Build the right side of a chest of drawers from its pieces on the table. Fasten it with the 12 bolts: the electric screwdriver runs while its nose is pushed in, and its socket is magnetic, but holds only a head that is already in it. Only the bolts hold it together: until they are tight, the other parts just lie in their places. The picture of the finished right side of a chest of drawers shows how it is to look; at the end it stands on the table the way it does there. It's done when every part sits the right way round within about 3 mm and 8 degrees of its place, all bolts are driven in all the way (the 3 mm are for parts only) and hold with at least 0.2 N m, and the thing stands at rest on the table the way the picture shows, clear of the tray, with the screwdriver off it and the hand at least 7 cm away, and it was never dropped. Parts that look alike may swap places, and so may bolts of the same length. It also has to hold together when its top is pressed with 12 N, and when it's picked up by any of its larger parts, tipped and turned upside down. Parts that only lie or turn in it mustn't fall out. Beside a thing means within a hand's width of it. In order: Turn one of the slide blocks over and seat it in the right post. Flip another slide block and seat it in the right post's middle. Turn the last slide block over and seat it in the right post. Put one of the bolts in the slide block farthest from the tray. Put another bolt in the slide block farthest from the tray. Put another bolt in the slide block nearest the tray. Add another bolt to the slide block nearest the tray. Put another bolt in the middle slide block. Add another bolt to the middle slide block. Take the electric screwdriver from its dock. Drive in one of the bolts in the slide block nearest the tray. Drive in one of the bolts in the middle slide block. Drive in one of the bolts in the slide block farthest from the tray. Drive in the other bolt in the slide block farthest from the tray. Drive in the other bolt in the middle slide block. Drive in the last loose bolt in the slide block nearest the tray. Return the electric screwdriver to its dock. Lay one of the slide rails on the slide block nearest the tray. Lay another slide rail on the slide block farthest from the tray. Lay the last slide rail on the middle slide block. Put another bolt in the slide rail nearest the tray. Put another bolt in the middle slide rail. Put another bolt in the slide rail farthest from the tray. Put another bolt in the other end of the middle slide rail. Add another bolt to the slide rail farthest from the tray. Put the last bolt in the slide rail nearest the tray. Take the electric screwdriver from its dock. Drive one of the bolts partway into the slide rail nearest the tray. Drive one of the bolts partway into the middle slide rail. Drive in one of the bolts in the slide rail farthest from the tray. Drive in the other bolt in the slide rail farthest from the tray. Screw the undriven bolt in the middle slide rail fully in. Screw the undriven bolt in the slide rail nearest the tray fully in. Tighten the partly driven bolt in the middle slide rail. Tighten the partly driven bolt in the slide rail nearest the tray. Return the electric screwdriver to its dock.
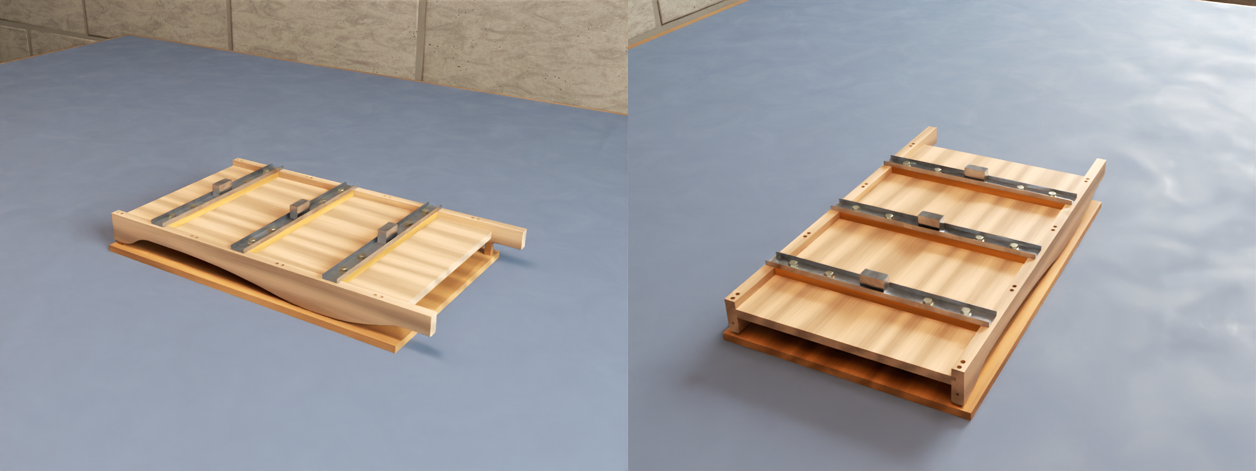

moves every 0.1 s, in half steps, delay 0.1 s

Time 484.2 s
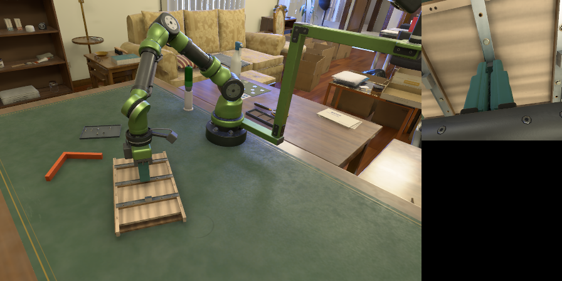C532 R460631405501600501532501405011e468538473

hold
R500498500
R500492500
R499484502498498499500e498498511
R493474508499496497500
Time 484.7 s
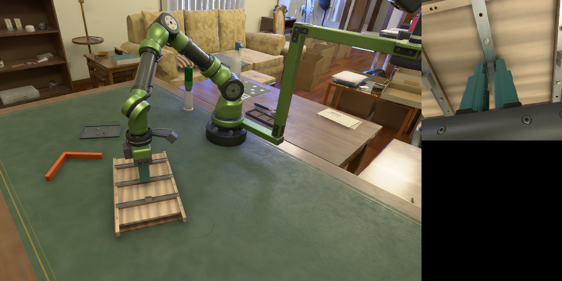C532 R460631405501600501532501405014e468537473

R483470518504492493500
R470470531506482485500
R459476543509472480500
R451486552512464475500
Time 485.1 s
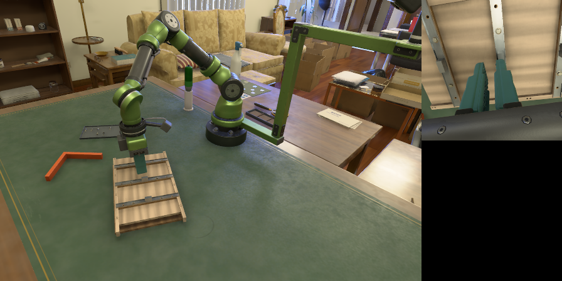C532 R457624409507600503539500408014e467537477

R448494557516460472500
R446498561520458474500e476534486
R446502561523458476500
R443506562525458477500
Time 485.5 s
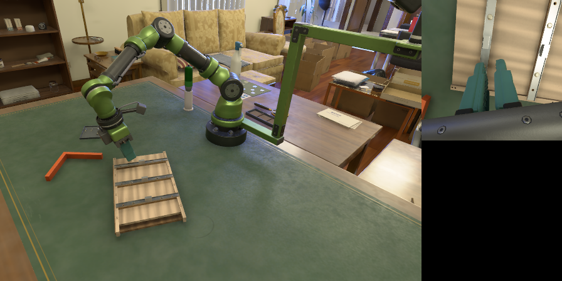C532 R445622421523595519564500423014e463543477

R443506562524458479500
R440508562526458480500
R437510563528458484500
R437512560529458487500
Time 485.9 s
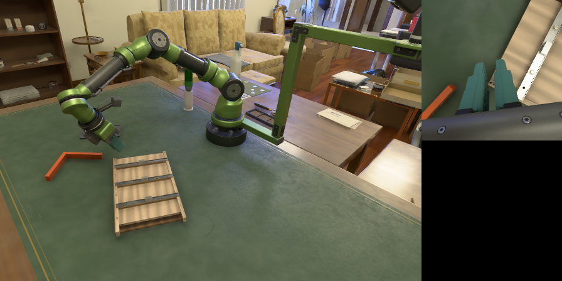C532 R432624435529585544584499446014e461550468

R437512560530456488500
R436514562533456491500e497540466
R434514561534458494500
R433516558534458494500
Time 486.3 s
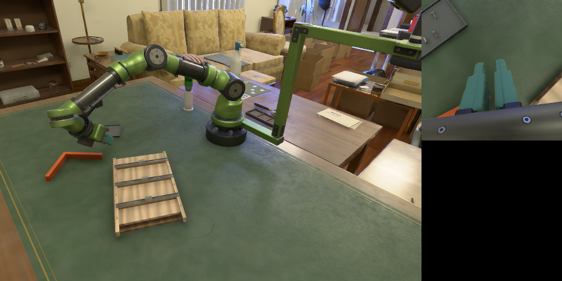C532 R419626448518570569597500475014e460558459

R434516554533458496500
R437518551528462500500
R444518544522468501500
R460514532515478502500
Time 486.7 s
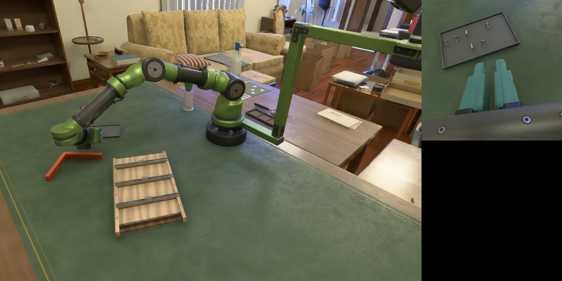C532 R404630460496551586600500504014e459565455

R477510519509488501500e492510509
R490506508
hold
hold
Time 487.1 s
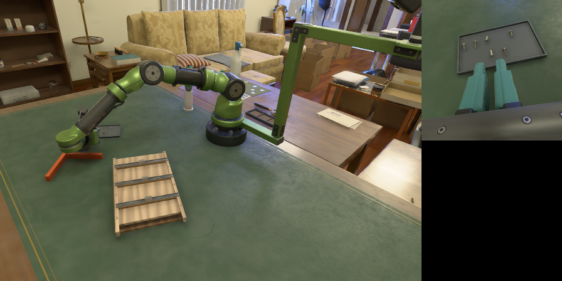C532 R399632465487544589599499515014e458567456

hold
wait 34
R499500502
R499500509500498500500
R498502520500494500500
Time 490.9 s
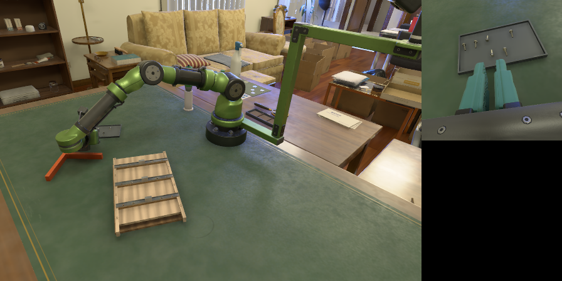C532 R398632465487544589599499515014e458567456

R496504535500490500500
R494506545500490500500
R494510545499492502500
R494514538
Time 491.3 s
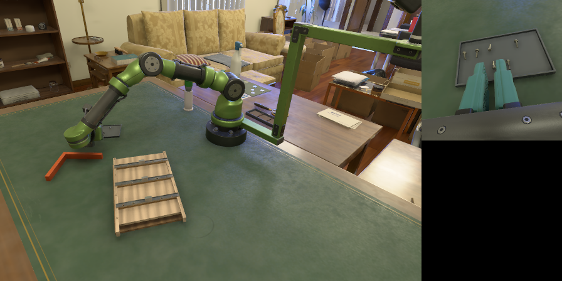C532 R397633473481544588598500522014e457562462

R495518527500498500500
R496516519
R497512510
R498508503
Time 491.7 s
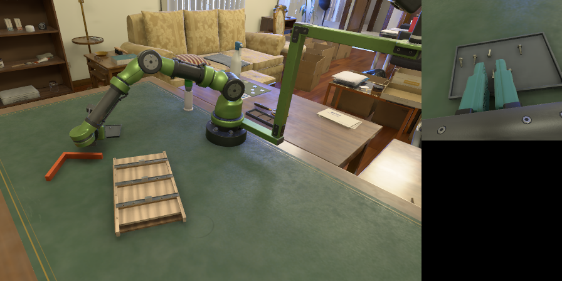C532 R397636478479544587597500523014e456562466

hold
hold
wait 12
R501500498
hold
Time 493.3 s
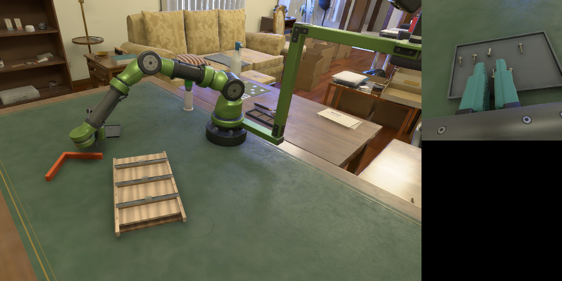C532 R396637479479544587597500523014e455563466

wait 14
R500500500500500500486
hold
hold
hold
hold
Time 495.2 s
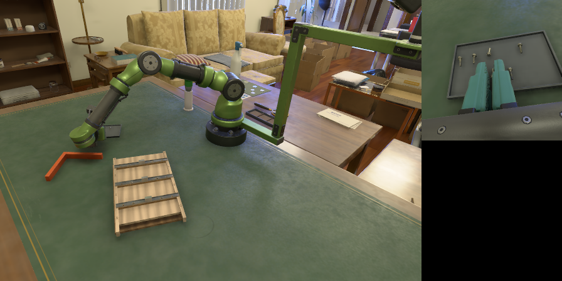C532 R396637478479544587597500523006e455563466

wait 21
R500496500
R502488497
R512474491496500500500
R526462483489500496500e514452520
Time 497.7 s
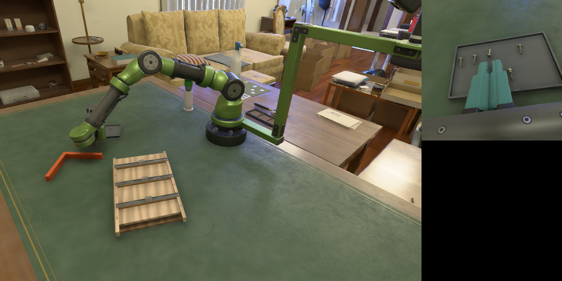C532 R397636478479544587597500523005e456562466

R544456472478498494500
R560454461470498492500
R570456455464498490500
R574462453460498488500e538430555
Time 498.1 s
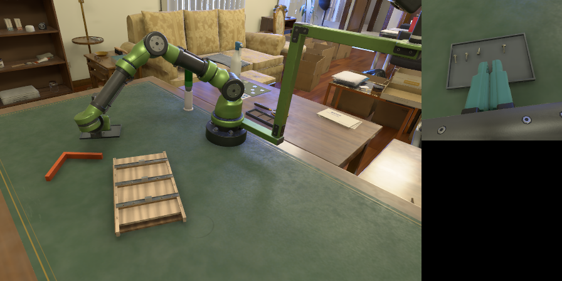C532 R406627472479558579597500525005e461548472

R576470454460498488500
R577476452460498488500
R578480451460498488500
R578484451459498487500e534464552
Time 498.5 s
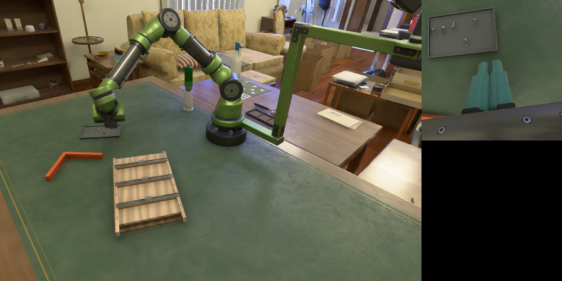C532 R422620462483580558596500527005e469533483

R580490450459498487500
R580492450460498486500e543466534
R579496449460498486500e554460518
R580502447460498486500e560460508
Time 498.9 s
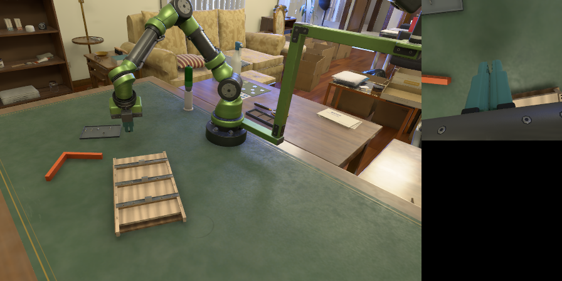C532 R439617452490594532596500529005e478525493

R580508447460498486500e562464501
R577512448459498487500e559470498
R573516450463498488500e548478498
R567518453467498490500e533486496
